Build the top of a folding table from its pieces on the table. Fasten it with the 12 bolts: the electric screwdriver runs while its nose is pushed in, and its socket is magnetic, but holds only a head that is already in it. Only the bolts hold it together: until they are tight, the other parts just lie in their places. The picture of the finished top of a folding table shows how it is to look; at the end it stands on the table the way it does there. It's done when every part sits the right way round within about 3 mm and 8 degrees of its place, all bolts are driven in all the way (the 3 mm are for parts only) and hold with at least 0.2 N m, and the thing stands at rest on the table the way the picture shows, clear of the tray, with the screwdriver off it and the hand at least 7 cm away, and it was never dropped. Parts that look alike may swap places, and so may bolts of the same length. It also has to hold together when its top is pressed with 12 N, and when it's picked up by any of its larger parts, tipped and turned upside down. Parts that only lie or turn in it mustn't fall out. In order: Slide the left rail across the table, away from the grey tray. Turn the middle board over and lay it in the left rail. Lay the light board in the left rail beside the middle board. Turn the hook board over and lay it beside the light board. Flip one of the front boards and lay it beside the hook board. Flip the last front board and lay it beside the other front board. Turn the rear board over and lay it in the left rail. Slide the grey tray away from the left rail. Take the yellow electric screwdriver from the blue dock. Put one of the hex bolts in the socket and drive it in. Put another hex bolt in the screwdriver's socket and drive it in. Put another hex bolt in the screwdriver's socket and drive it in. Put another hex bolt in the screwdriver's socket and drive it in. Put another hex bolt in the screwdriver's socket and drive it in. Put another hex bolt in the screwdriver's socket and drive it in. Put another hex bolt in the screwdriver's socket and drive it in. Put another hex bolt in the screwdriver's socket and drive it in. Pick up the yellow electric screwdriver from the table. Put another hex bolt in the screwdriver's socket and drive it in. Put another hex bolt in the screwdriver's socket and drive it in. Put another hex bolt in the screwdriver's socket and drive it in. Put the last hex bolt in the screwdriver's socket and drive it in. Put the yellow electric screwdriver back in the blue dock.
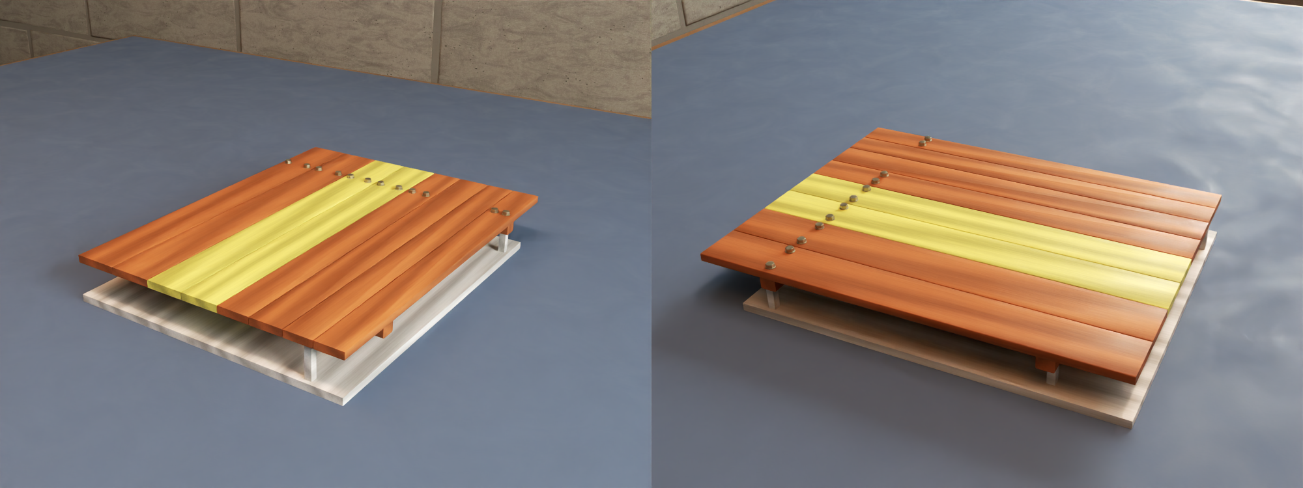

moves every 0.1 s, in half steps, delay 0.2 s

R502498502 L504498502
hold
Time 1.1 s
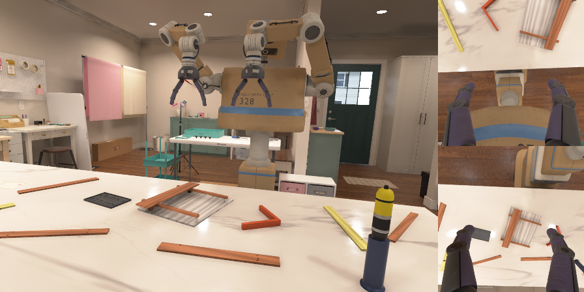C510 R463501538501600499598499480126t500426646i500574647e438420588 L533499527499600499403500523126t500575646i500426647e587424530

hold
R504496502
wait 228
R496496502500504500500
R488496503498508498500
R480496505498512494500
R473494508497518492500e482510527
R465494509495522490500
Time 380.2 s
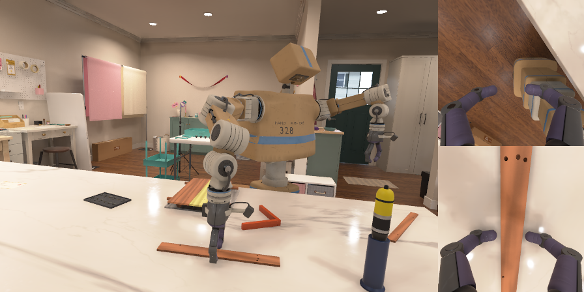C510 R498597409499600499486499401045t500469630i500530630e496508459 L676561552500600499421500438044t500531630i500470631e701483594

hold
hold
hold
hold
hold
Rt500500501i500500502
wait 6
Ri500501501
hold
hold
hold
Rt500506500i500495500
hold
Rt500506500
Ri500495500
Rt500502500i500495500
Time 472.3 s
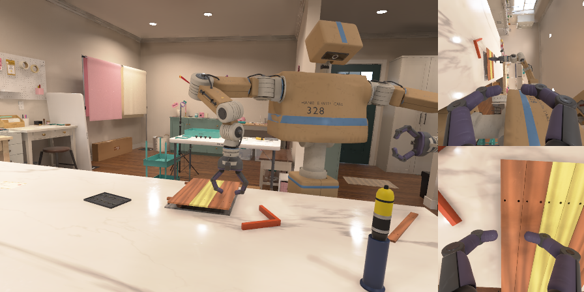C510 R512584489499600501401499517042t500471630i500529631e480486520 L659534494401499489501400499030t500524630i500477631e754496542

R500460500 L510516495547506486500
R500464500 L512522493561506481500
R500474502 L513524491566504477500e490478471
R500486502 L513524491566502471500
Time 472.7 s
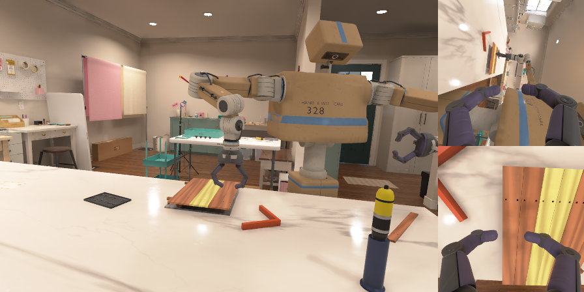C510 R512577489499600501401499517042t500471630i500529631e479484523 L661536493401507493494403476033t500525630i500475631e753495540

L514524493566500467500
R500498502 L514526493565496463500
L513526491563492461500
L511526491559488457500
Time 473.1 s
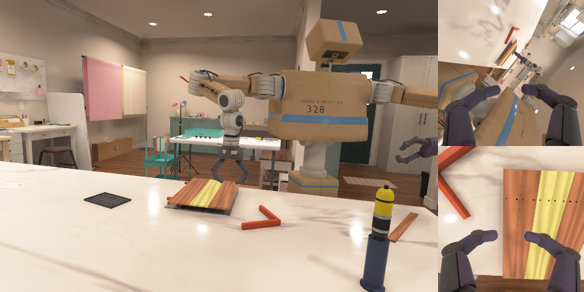C510 R512574489499600501401499517042t500471630i500529631e479482523 L664540491404527504477429433033t500525630i500475631e751490534

L511528491557484454500
L511528491550480450500
L511526491544476449500
L512526493540470447500
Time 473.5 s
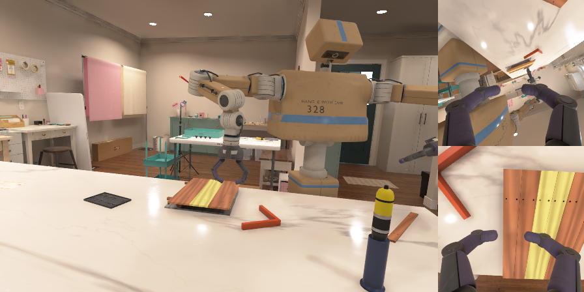C510 R512574489499600501401499517042t500471630i500529631e478482523 L666546489415551513471475408033t500525630i500475631e747485526

L512526493536466443500
L512526493530462444500e461468457
L512528493524458444500
L510528495516456445500
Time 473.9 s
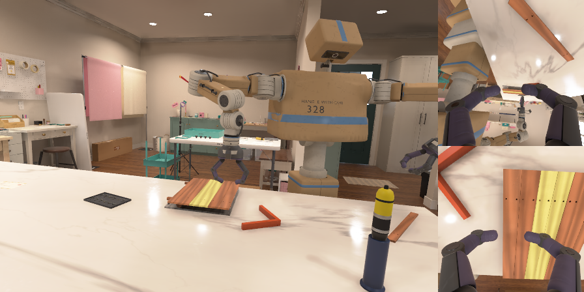C510 R512574489499600501401499517042t500471630i500529631e478482523 L668553486436575517490514401033t500525630i500475631e741480518

L510528495510452443500
L510528495502450446500
L510528495496450450500
L510524497493456456500
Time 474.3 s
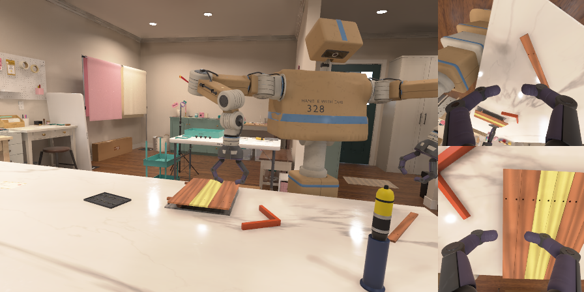C510 R512574489499600501401499517042t500471630i500529631e479482523 L670560483466593513530524408033t500525630i500475631e733476509

L508520497491464467500e445494468
L504512498492476477500
L502504500495486486500
L502500502
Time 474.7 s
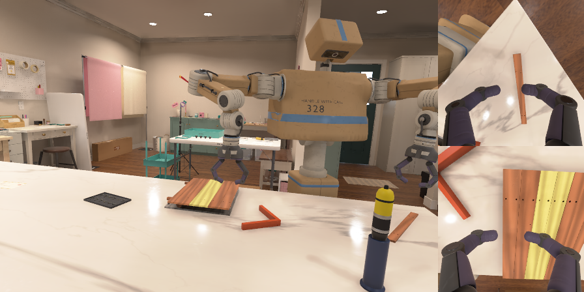C510 R512574489499600501401499517042t500471630i500529631e479482523 L672567480495600503564505423033t500525630i500475631e722474502

L502500504
L502498504498500500500
L502498502
hold
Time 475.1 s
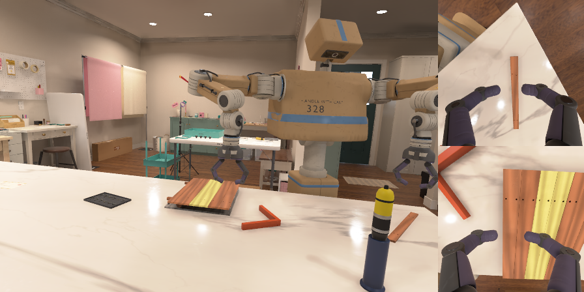C510 R512574489499600501401499517042t500471630i500529631e479482523 L672568480501600501568500427033t500525630i500475631e718474500

hold
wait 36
L500498502
L496506496
L487514487
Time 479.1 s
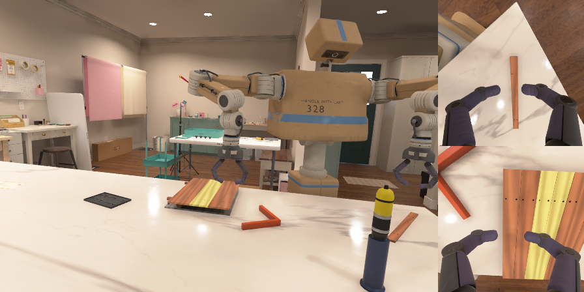C510 R512574489499600501401499517042t500471630i500529631e479482523 L672568480501600500568499427033t500525630i500475631e718474500

L474528476
L463540463500500500500
L452552449
L443560440
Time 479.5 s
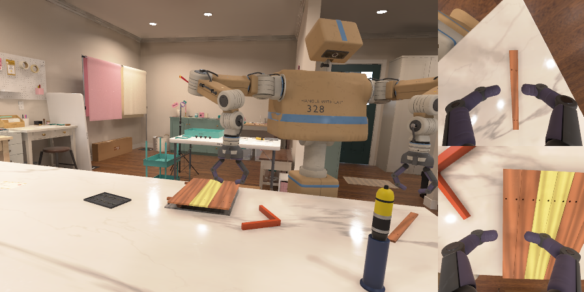C510 R512574489499600501401499517042t500471630i500529631e479482523 L669572476501600500568499427033t500525630i500475631e714477498

L444562444
L448558450
L463550463
L476540476
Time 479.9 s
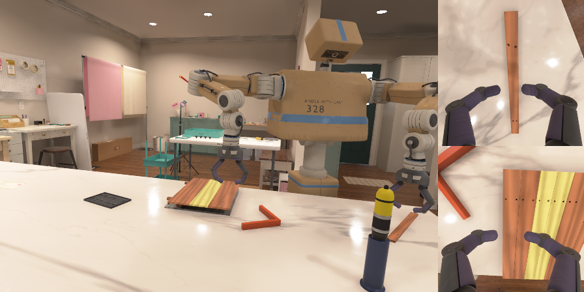C510 R512574489499600501401499517042t500471630i500529631e479482523 L656586463501600501569500427033t500525630i500475631e697487493

L489532489
L498522498
L502514502
L502508502
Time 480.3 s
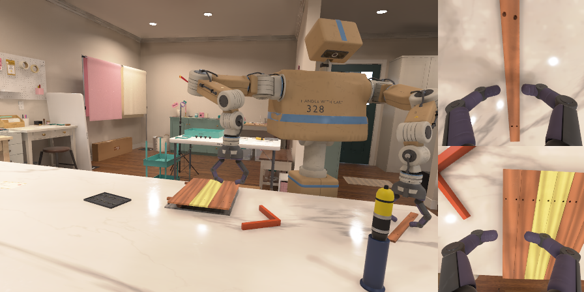C510 R512574489499600501401499517042t500471630i500529631e479482523 L652595458501600501569500427033t500525630i500475631e685495493

hold
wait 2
Li500501500
hold
Li500501501
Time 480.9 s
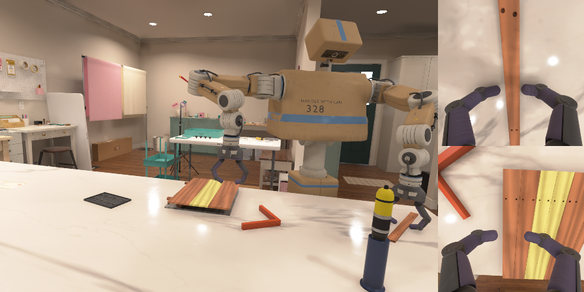C510 R512574489499600501401499517042t500471630i500529631e479482523 L652596458501600500568499427032t500524630i500476630e684496493

hold
hold
Lt500501501i500500501
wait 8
Li500499502
Lt500502501
hold
L504500500
L506500500t500495500i500505500
hold
hold
Lt500497500i500504500
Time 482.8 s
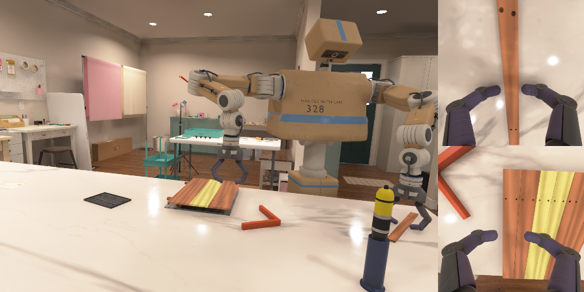C510 R512574489499600501401499517042t500471630i500529631e479482523 L652596458501600500568499427032t500525630i500476631e684496493

Li500505500
L502500504t500498500
Lt500500501i500499500
Lt500497498i500507497
Lt500492495i500515492
Lt500488493i500521488
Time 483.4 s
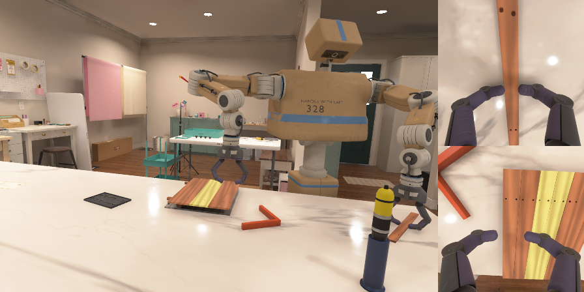C510 R512574489499600501401499517042t500471630i500529631e479482523 L652596457501600500568499427020t500519630i500482630e684496493

Li500519489
Lt500487494i500521489
hold
hold
Lt500487493i500521488
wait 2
L502496504
L502492504
L502478504
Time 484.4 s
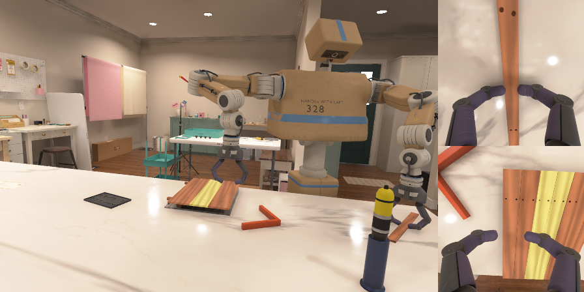C510 R512574489499600501401499517042t500471630i500529631e479482523 L652597457501600500568499427018t500518629i500484630e684496493

L502462502
L502450504
L504446504
L502456504
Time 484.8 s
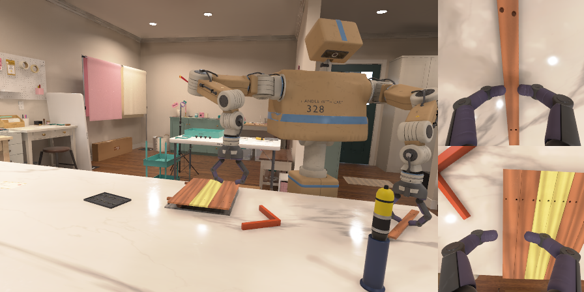C510 R512574489499600501401499517042t500471630i500529631e479482523 L652593457501600500568499427018t500518630i500484630e686494493

L502470502
L500484502
hold
hold
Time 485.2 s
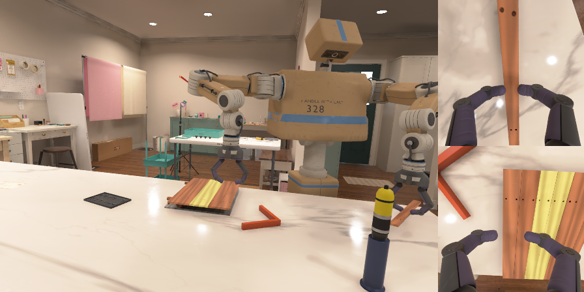C510 R512574489499600501401499517042t500471630i500529631e479482523 L652584458501600500568499427018t500518630i500484630e689488492

hold
hold
hold
hold
hold
hold
hold
hold
hold
hold
hold
Li500521487
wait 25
R504496502 L502496504500502500500
R512490499 L502488506500512500500
R526482496 L503476508500526500500
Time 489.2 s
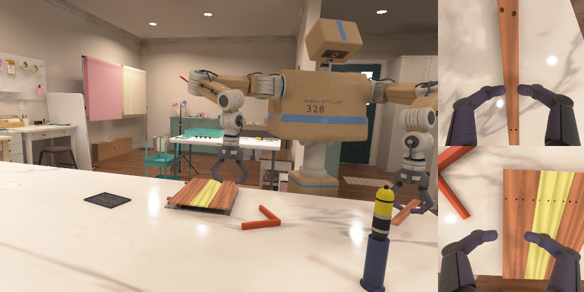C510 R512574489499600501401499517042t500471630i500529631e479482523 L652583458501600500569499427018t500518630i500484630e689487492

R545468491 L501458512500548500500e504458498
R561458485 L499444516500568500500
R575448480e537464435 L500430520500584500500
R589440477e552438424 L500416520502596500500
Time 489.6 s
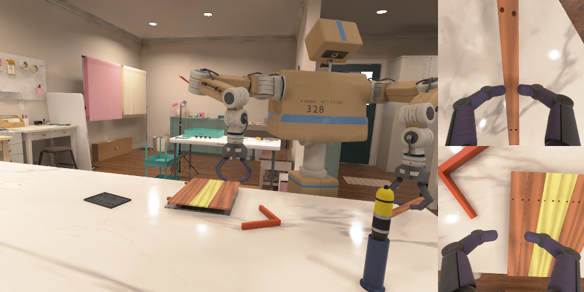C510 R517571487500600501401499517042t500471630i500529631e480481519 L652579459501600500553499415018t500518630i500484630e690482492

R593438477e563432425 L500414522502602500500
R592438475e569434435 L500416524502604500500
R588440475e572436446 L500414522500602500500
R581446480 L500414522502604500500
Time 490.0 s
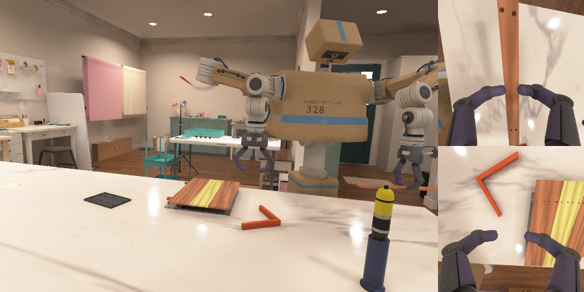C510 R535559483499600501401499517042t500471630i500529631e490471505 L652563465501600499487499401018t500518630i500484630e692466494

R565454483 L500414522502604500500
R545466489 L498418522502600500500
R526480494e523484488 L498430520502584500500
R514490499 L499444516502566500500
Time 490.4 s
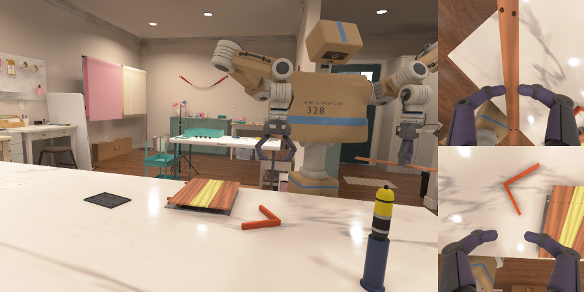C510 R551548478499600501401499517042t500471630i500529631e504460496 L654545470500600499422499438017t500518630i500484630e692450500

L501462510500546502500
L501480508500526502500
L502490504500512500500
hold
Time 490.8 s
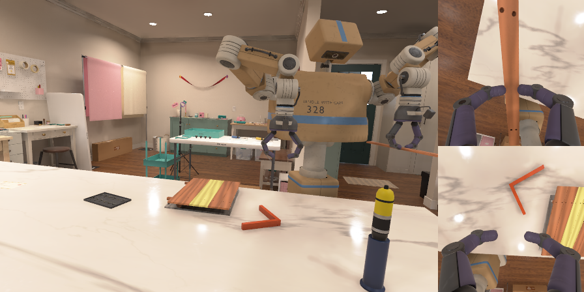C510 R555546477499600501401499517042t500471630i500529631e507457494 L655533473500600499401499484017t500518630i500484630e692440506

hold
hold
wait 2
B499497499
Lt500487493 B497489495
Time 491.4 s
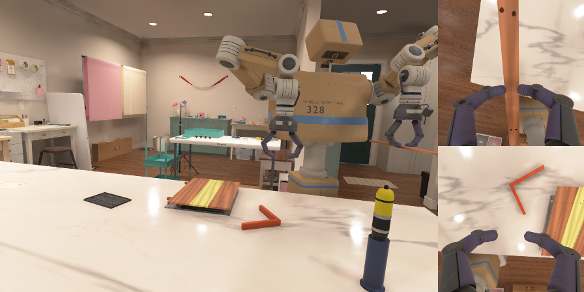C510 R555546477499600501401499517042t500471630i500529631e507457494 L655532473500600499401499489017t500518630i500484630e692439506

L498496504 B493477490
Li500520486 B489466485
B487458482
B485451479
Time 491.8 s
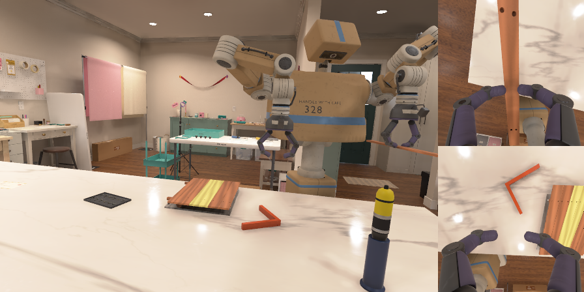C510 R550546478499600501402499518042t500471630i500529631e501457497 L650532474499600499400499491017t500518630i500485630e686439506

B484449478
B484450478
B485454479
B488462483
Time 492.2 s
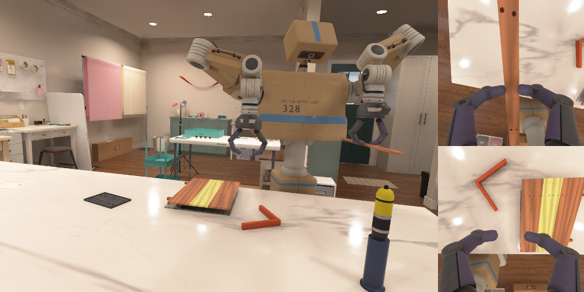C510 R523546487500600501403499524042t500471630i500529631e477457508 L623532476500600499400499497017t500518630i500485630e662439506

Li500520487 B491470487
B495482493
B498491497
B498489495
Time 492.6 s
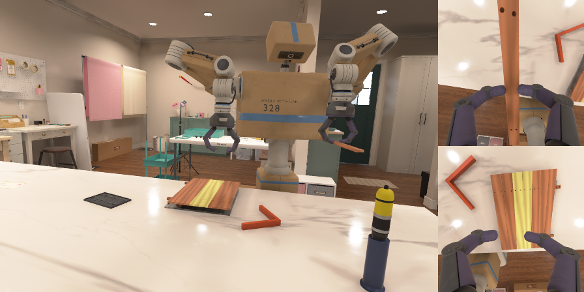C510 R502546496500600501404500529042t500471630i500529631e458457519 L601532480500600499400500502017t500518630i500485630e642439508

B496478490
B494465485
B492455481
B491449479
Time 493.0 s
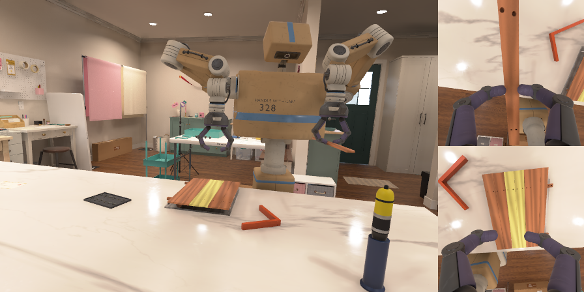C510 R496546498499600501405498531042t500471630i500529631e450457523 L595532480499600499400499504017t500518630i500485630e634439508

B491447477
B491448477
B491452480
B493460483
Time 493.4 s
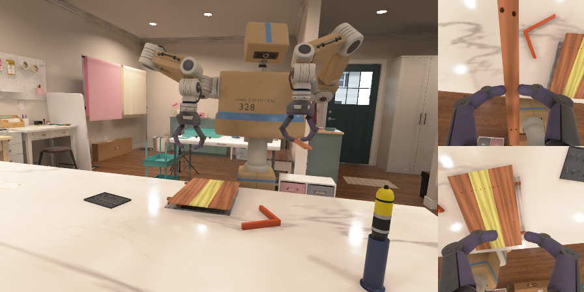C510 R472546507500600501407499536042t500471630i500529631e426457535 L570532484500600499400500509017t500518630i500485630e610439509

B495471487
B497485493
B499491497
B499485494
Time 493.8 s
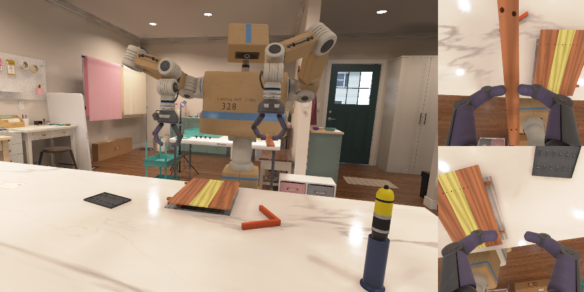C510 R449546517500600501409500542042t500471630i500529631e408457546 L545532488500600499401500515017t500518630i500485630e590439510

B499472489
B498460484
B498451480
B498445477
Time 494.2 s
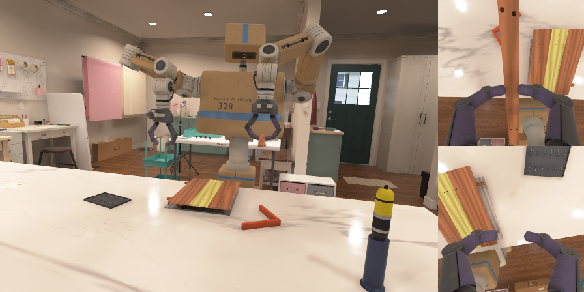C510 R442545520499600501410498543042t500471630i500529631e400457550 L538532489498600500401499517017t500518630i500485630e580439511

B497444476
B497447478
B498455481
B498465485
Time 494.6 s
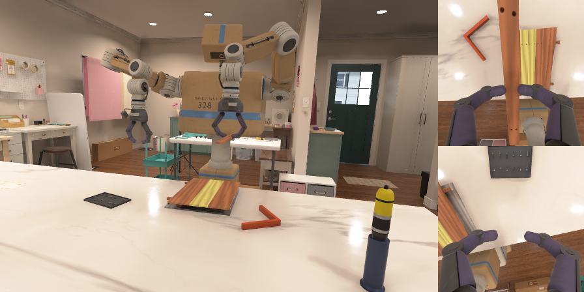C510 R414546531500600501413499549042t500471630i500529631e375457564 L507532494499600499403500523017t500518630i500485630e553439513

B499478491
B500489496
B501487494
B502475489
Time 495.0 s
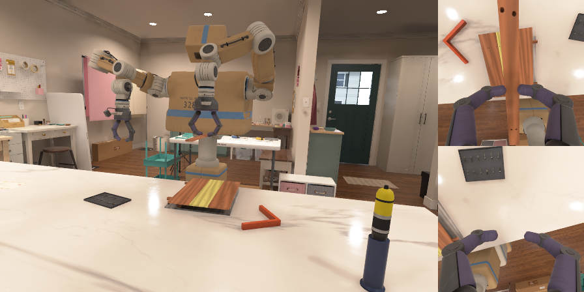C510 R397546539500600501415500553042t500471630i500529631e360457573 L489532499500600499404500527017t500518630i500485630e536439515

B504461484
B505450479
B505444476
B504442475
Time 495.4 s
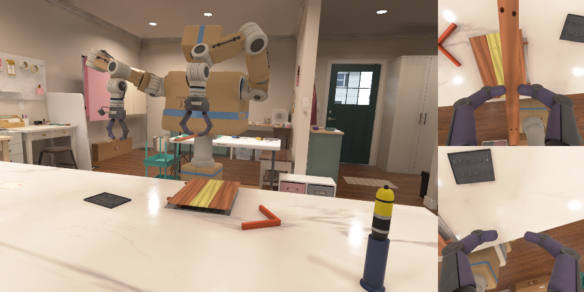C510 R386546544499600501417499555042t500471630i500529631e349457580 L477532500499600500405499530017t500518630i500485630e522439516

B504446477
B504453480
B503466485
B502480492
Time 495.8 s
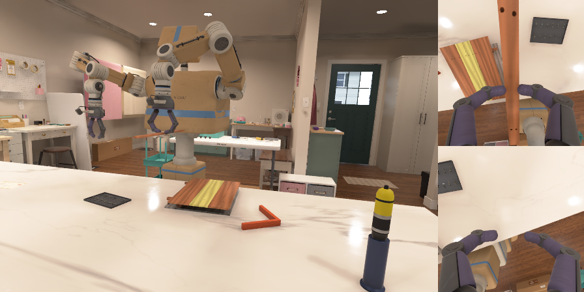C510 R358546557500600501421500561042t500471630i500529631e325457595 L445532507499600499407500537017t500518630i500485630e493439519

hold
hold
hold
hold
